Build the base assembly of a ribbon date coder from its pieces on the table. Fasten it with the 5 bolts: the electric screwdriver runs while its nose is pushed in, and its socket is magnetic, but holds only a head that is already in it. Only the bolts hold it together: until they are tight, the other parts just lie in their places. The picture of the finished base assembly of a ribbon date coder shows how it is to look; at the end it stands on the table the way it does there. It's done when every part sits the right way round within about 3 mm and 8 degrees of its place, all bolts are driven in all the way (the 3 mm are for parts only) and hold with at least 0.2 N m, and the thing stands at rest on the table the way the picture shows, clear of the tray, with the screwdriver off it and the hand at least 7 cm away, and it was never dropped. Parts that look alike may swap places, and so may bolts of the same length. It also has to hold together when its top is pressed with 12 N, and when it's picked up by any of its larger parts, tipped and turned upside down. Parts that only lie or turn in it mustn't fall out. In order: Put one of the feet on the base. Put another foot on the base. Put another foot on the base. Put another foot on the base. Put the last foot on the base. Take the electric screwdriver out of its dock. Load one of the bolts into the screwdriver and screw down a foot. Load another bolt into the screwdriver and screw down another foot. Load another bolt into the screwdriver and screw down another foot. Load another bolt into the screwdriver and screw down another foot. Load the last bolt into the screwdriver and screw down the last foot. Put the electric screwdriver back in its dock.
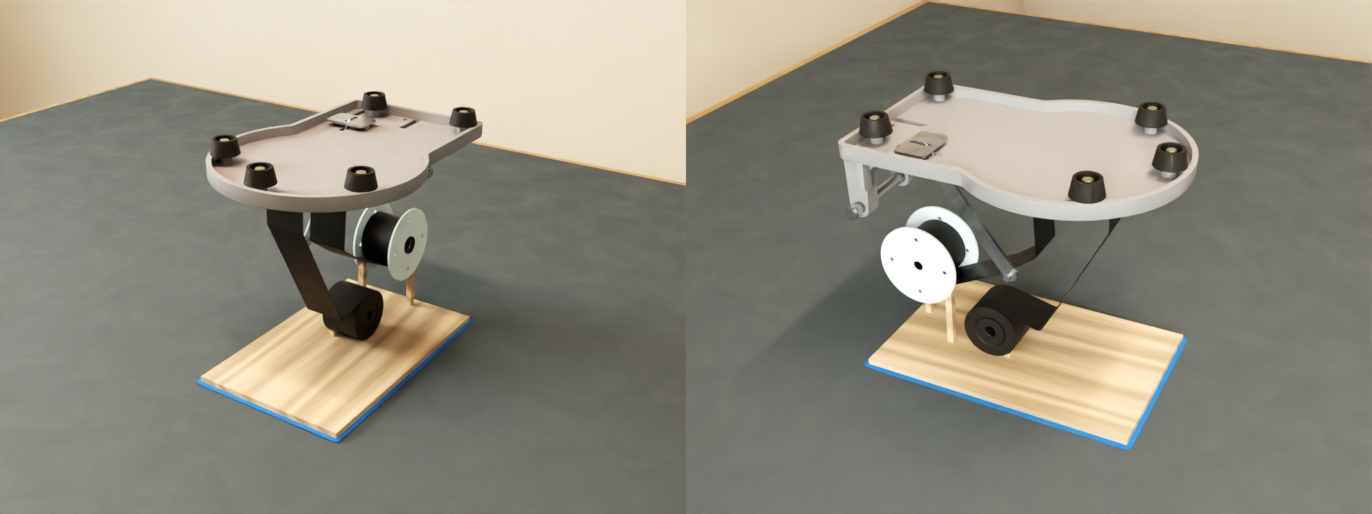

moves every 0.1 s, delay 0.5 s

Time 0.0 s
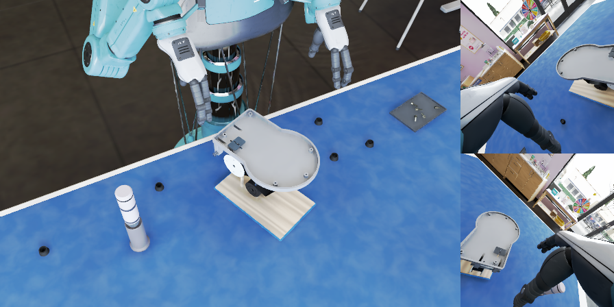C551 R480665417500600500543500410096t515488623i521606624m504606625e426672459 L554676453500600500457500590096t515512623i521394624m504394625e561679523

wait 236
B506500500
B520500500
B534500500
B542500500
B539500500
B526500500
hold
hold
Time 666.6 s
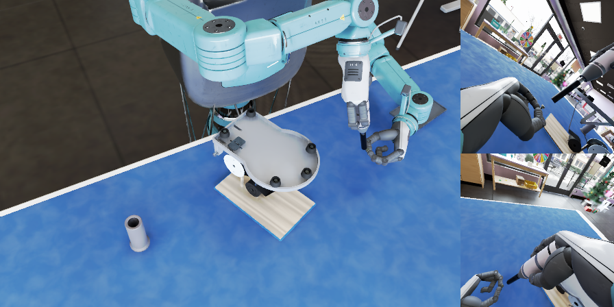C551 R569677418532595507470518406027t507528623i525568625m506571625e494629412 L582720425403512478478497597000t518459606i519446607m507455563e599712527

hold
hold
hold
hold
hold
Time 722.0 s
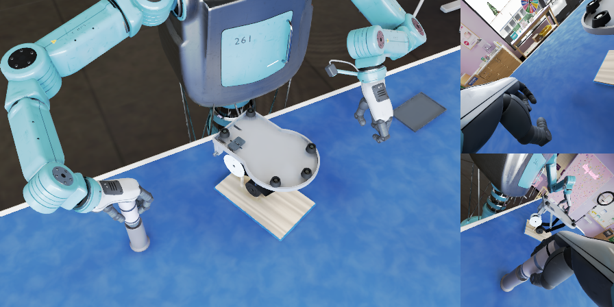C551 R444708378501600507590496543027t505528623i525570626m507571626e398655425 L584711433500600500457500590021t517478606i517428608m507457574e617692506

Rt507484501i499514500m500514500
Rt507482501i499516500m500516500
Rt505487501i499510500m500510500
Rt503493500m500504500
Rt502497500
hold
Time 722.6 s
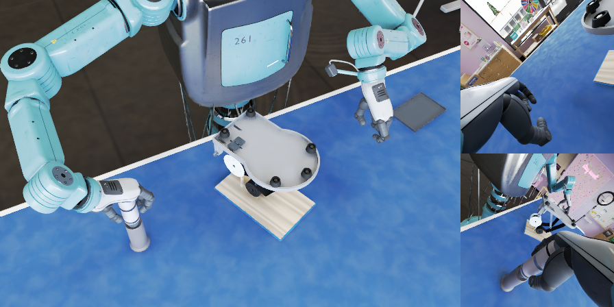C551 R444708377501600507590496543039t506522623i525575626m507577626e398655425 L584711433500600500457500590021t517478606i517428608m507457574e617692506

hold
R500495500
R501489501
R501483501
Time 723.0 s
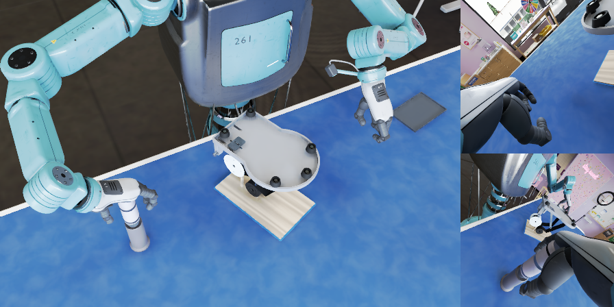C551 R444708377501600507590496543071t514504625i524590626m507591626e398655425 L584711433500600500457500590021t517478606i517428608m507457574e617692506

R500481501
R500479500
R500477500
R500474500
R500472501
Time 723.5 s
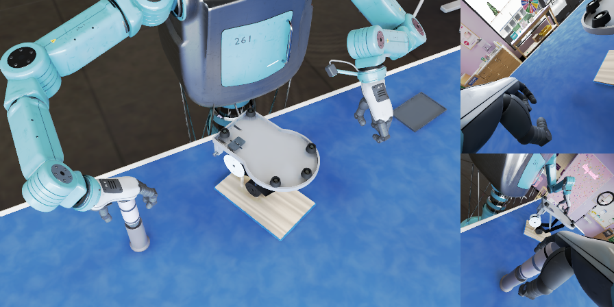C551 R444706378501600507590496543072t515503625i524590626m507591626e398654425 L584711433500600500457500590021t517478606i517428608m507457574e617692506

R501470501
R501469501
R501474500
R500481499
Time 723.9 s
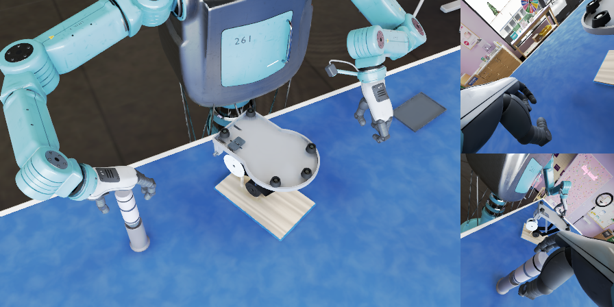C551 R444697378501600507590496543072t515503625i524590626m507591626e397652425 L584711433500600500457500590021t517478606i517428608m507457574e617692506

R500490499
R500496499
hold
hold
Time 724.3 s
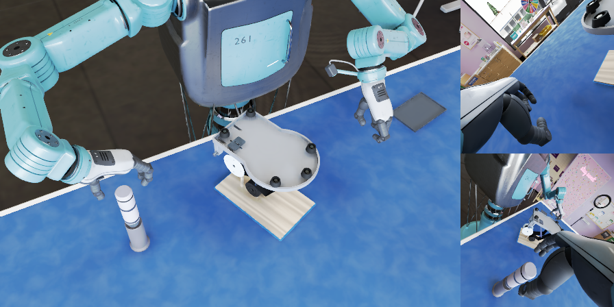C551 R444685378501600506590497543072t515503625i524590626m507591626e398650425 L584711433500600500457500590021t517478606i517428608m507457574e617692506

hold
hold
hold
hold
